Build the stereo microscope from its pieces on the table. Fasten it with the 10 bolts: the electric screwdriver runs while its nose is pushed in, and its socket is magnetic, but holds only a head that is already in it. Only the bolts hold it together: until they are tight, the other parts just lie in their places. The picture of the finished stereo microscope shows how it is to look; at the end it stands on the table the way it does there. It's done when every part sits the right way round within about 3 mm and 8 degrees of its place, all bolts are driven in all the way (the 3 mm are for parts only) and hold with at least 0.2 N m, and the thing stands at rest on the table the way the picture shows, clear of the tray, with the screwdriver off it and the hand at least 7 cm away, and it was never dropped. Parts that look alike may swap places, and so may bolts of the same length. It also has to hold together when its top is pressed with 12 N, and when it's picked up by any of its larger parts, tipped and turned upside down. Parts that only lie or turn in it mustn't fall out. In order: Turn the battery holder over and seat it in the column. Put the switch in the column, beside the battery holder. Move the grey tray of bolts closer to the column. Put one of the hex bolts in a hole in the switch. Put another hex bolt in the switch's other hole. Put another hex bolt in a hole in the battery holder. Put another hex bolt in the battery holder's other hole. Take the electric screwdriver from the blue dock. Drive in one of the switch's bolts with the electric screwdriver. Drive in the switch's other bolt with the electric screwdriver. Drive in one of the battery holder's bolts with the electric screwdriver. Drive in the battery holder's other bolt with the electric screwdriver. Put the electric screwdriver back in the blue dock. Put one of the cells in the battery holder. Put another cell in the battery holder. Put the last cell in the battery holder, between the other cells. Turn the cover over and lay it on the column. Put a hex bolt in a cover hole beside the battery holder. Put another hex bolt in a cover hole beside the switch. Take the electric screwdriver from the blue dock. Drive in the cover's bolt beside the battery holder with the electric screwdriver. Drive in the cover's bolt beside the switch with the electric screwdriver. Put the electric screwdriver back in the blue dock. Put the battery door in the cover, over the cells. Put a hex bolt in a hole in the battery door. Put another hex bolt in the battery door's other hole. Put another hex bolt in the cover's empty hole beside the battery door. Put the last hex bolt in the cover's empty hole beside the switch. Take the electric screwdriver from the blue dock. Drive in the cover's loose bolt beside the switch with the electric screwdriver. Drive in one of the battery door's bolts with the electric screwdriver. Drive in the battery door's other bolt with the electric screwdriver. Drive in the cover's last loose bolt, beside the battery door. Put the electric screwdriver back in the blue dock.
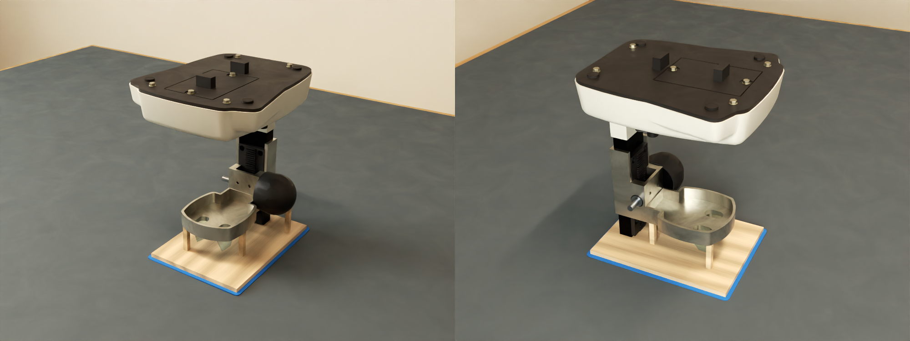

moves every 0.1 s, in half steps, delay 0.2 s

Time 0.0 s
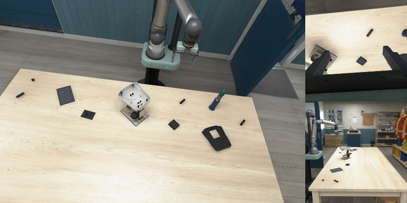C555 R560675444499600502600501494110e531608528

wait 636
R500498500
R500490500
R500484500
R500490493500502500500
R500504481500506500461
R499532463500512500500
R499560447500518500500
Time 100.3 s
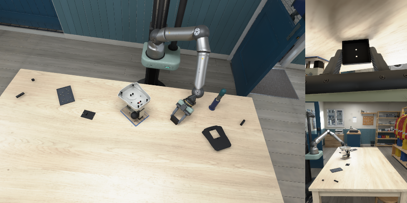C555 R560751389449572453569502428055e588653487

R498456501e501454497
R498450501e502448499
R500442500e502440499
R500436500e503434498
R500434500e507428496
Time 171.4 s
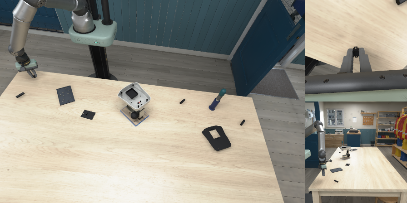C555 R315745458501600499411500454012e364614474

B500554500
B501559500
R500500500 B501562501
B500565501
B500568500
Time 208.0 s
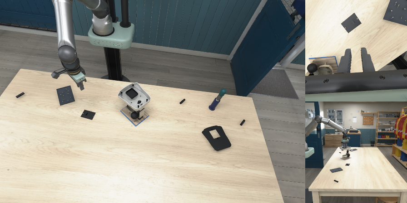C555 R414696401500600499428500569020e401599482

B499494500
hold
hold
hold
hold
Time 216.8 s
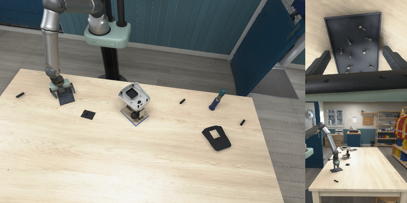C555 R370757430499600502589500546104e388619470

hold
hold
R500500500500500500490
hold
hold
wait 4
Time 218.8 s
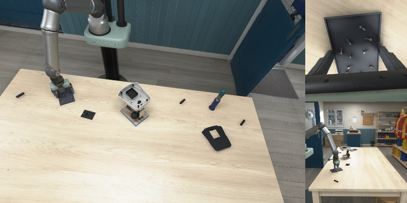C555 R370757430499600502589500546096e387619470

R499474498
R499460498
R500450500
R500446500
R500458500
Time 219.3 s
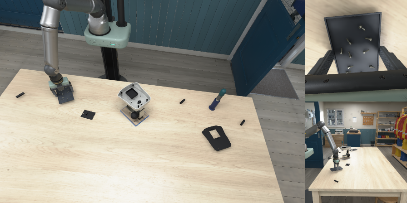C555 R370751430499600502589500546096e388616472

R500474500
R500486500
hold
hold
hold
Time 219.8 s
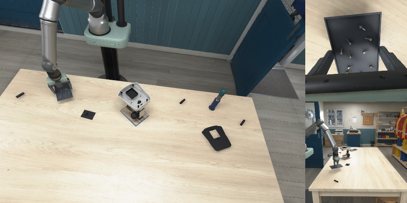C555 R370744430499600502589500546096e390610475

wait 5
B500501500
B501507500
B501518500
B500531500
B500542501
B500551501
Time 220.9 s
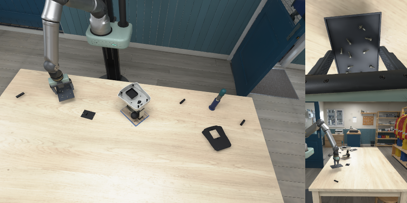C555 R375744429499600502589500546096e393610475

B501558501
R501494502 B501562500
B501562500
B501559501
B500554501
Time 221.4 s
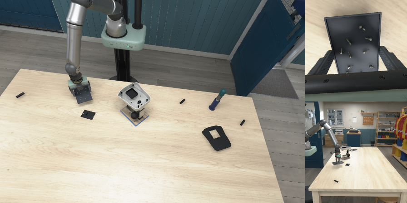C555 R409744427499600502589500546096e429610472

B501546500
B501536500
B500525500
B500513500
hold
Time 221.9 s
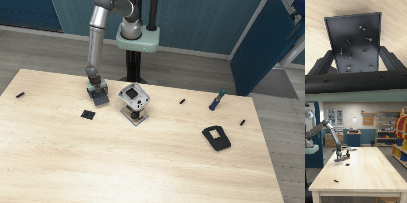C555 R433744425498600502589500546096e452610470

hold
hold
hold
hold
hold
hold
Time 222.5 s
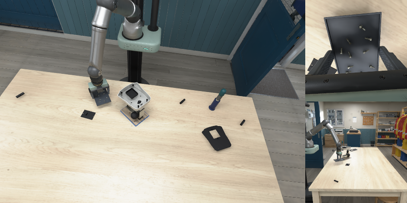C555 R434744425499600502589500546096e453610470

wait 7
R501494502500502500500
R500496504500510500500
R500500507500520500500
R502504511500530500500
R503506512500538500500
R502508515500542500500
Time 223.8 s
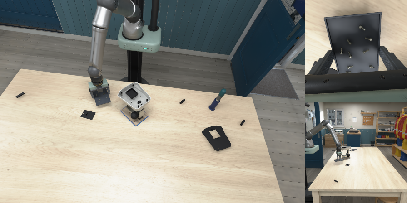C555 R434745426499600502592500539096e454610470

R500508516500544500500
R501508518500544500500
R501508518501546502500
R502508515501546502500
R502508515500544500500
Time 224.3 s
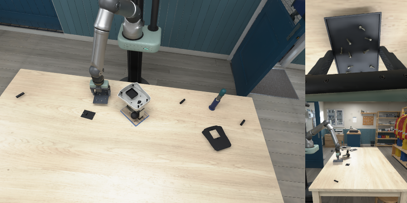C555 R434748430500600502600500499096e456611468

R502508515500544500500
R499508514500542500500
R502510511500532500500
R501512509500522500500
R500512504500512500500
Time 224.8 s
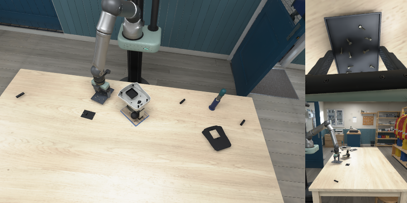C555 R435752434500600503590501456096e459613466

R499508503
R500504500
R500498500500500500500
hold
R500494500
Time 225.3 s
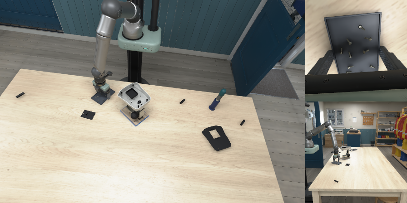C555 R435756435500600503585501447096e459616465

hold
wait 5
R500500500500502500514
hold
hold
R501500502
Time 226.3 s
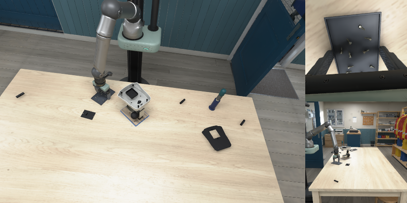C555 R435757435501600503584501446109e459616464

hold
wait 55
R500498500
R500490500
R500482500
R500478500500508500500
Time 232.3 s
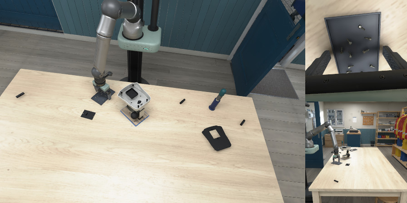C555 R435756435501600503584501446110e459616465

R502474499497520499460
R504474500495536496460
R505474501496552493460
R507476500497562490460
R512476500497568490460
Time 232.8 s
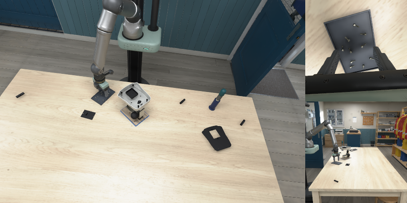C555 R436749435503600500571498430069e461611467

R514478501496570489482
R520482502497570488500
R520486502499570487500
R525490504498570485500e510490506
R524500505500570484500
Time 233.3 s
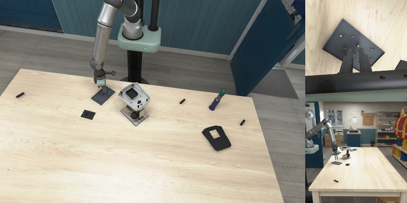C555 R440743435511599492512491401012e462606471

R523508503501570483500
R517516501503568482500
R512518500504564484500
R507516500502550487500
R503512501502532492500
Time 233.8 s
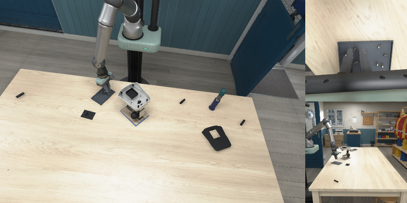C555 R446745436518597484447496415012e462605471

R500506500501516495500
hold
hold
hold
hold
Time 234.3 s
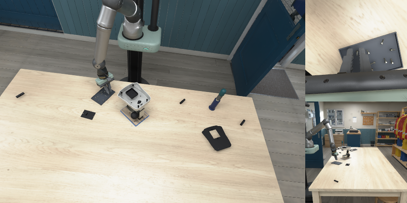C555 R447747436520596481430501429012e460607470

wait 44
R500502500
R500504500500502500503
R497512499500506500500
R497524499500508500495
R500530500500508500500
R501530502500508500500
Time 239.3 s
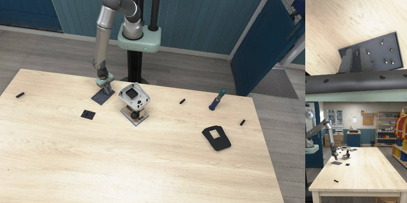C555 R446749436520596480428501431015e458609469

R500522500
R500514500
R500508500
hold
R501502497
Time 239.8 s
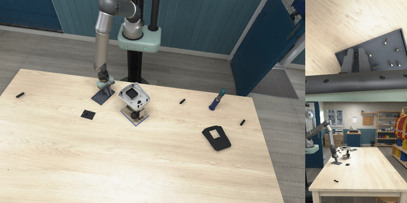C555 R446755436519596480425501434009e455613468

R499500498500500500491
R500500500
hold
hold
hold
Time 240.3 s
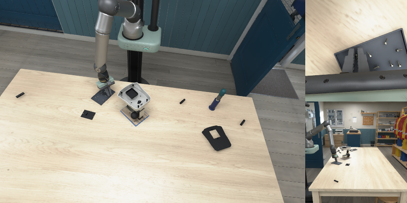C555 R446756436519596480425501434006e455613467

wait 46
R500496500
R500488500
R502478499499500498500
R503464498494498494500
R508448493488496484500
R515426486478494471500
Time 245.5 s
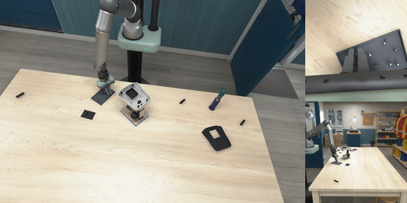C555 R447752435520596479425501433006e456611468

R525410476470492462500
R532402467466490458500
R538400459463490454500
R541398455462490453500
R542400454461490454500
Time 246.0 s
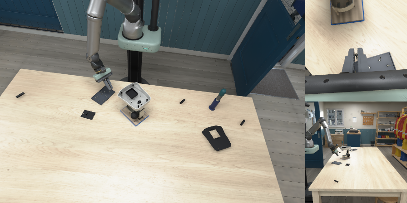C555 R454726428553574457432506427006e444600482

R545402450459490455500
R548406448460492456500
R552416446462494455500
R549434445462494455500
R540468450463496461500
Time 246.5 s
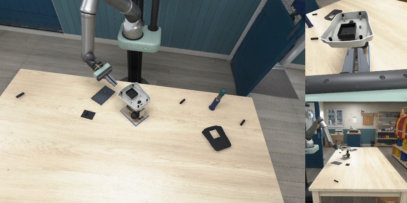C555 R465703416577533445440505420006e437601486

R530498461469498467500
R519518477479498477500
R508526490490498487500
R503520498
R502512499499500498500
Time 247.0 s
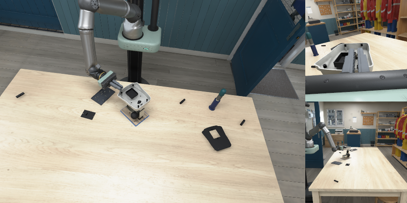C555 R473700407583493444444500417006e427621477

hold
hold
hold
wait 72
R498504501
R497506499
